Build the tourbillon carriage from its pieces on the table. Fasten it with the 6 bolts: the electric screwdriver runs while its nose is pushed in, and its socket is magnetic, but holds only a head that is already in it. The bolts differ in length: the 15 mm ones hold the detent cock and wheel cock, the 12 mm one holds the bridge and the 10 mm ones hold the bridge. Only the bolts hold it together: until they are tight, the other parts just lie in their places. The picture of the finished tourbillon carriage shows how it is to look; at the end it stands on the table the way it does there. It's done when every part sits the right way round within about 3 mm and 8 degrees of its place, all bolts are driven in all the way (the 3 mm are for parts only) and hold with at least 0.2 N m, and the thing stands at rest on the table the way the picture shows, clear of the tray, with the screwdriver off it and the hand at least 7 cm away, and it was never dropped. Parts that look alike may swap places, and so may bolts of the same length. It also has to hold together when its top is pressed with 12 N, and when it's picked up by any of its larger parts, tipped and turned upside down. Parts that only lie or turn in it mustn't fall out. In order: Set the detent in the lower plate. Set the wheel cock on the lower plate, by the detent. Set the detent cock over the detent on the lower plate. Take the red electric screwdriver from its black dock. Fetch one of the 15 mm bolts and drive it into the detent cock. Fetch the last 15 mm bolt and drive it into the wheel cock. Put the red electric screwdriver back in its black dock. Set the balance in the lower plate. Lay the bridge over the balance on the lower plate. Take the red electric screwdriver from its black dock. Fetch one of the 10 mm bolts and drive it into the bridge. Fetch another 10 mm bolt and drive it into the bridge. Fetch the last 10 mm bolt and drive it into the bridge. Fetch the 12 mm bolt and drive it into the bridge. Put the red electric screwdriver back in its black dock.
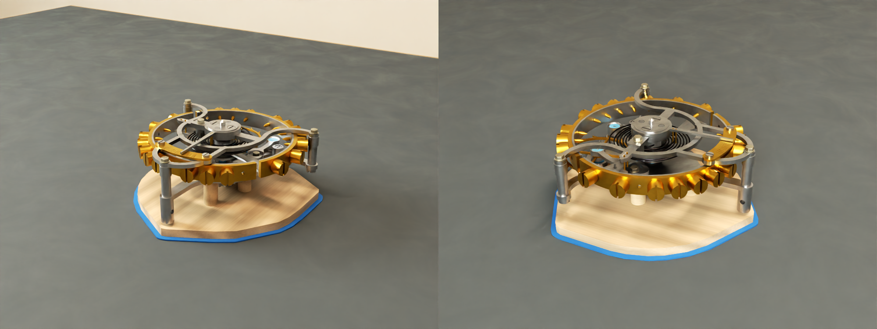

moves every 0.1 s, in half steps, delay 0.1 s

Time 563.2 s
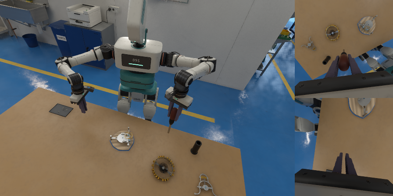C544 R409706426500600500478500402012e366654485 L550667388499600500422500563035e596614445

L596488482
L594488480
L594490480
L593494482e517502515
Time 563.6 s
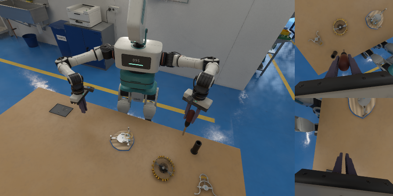C544 R409706426500600500478500402012e366654485 L574665383499600500422500563035e603617450

L591498486
L585502484
L571516487
L553528490
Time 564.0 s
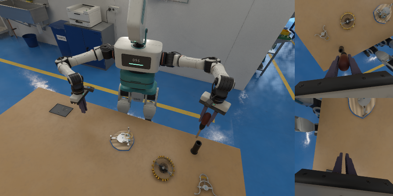C544 R409706426500600500478500402012e366654486 L593667380499600500422499563035e606619452

L529532494
L508528498
L500520500
L500512500499500502500
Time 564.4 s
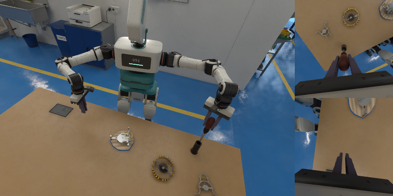C544 R409706426500600500478500402012e366654486 L597673380500600500422500563035e608622452

hold
hold
hold
hold
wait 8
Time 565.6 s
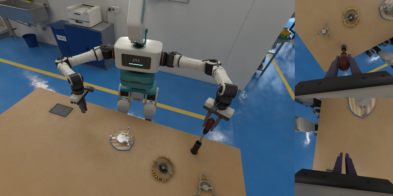C544 R409706426500600500478500402012e366654485 L597674379499600499422500563035e608622453

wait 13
L499510502
L499530502
L500546500
L500558500
